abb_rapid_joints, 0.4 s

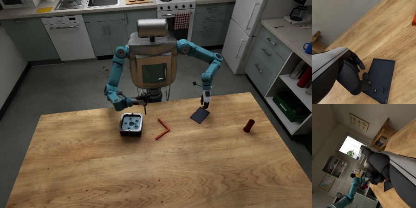R joints 43 25 -20 94 126 -67 38, 472 -67 1090, -59 75 29, 77 64 -9, 0, tips 66 95 79, 21 31 69, 5 32 60. L joints 13 66 -12 127 46 -67 44, 454 329 852, -1 -10 -100, -100 -2 1, 5, tips 17 -33 106, 18 -62 108, 7 -43 74. Torso joints 251. Base. Camera 1310 -114 1902, -66 7 -75, 13 99 -3
T_ROB_R: MoveAbsJ [42.7,25.0,-20.0,93.6,125.6,-66.6,37.9], vmax, fine, tool0;
T_ROB_R: g_MoveTo 0.0;
T_ROB_R: Set_thumb [66.5,95.2,78.9];
T_ROB_R: Set_index [21.2,30.8,69.1];
T_ROB_R: Set_middle [4.8,31.5,59.6];
T_ROB_L: MoveAbsJ [13.0,65.6,-11.9,126.8,45.6,-66.9,43.8], vmax, fine, tool0;
T_ROB_L: g_MoveTo 4.9;
T_ROB_L: Set_thumb [17.3,-32.7,106.0];
T_ROB_L: Set_index [18.2,-61.8,108.1];
T_ROB_L: Set_middle [6.6,-43.3,74.2];
Set_torso [251.0];
Set_base [0.0,0.0,0.0];

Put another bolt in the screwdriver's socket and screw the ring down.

T_ROB_R: MoveAbsJ [40.7,28.0,-17.6,96.8,128.7,-69.8,38.6], vmax, fine, tool0;
T_ROB_R: Set_thumb [63.8,95.9,79.5];
T_ROB_R: Set_index [21.7,32.2,64.4];
T_ROB_R: Set_middle [5.6,34.7,57.3];
T_ROB_L: MoveAbsJ [-7.3,64.0,-1.7,124.6,35.8,-58.2,57.5], vmax, fine, tool0;
T_ROB_L: Set_thumb [17.6,-32.1,106.2];
T_ROB_L: Set_index [18.4,-61.1,107.9];
T_ROB_L: Set_middle [6.6,-43.3,74.4];
Set_base [0.2,-0.1,0.0];
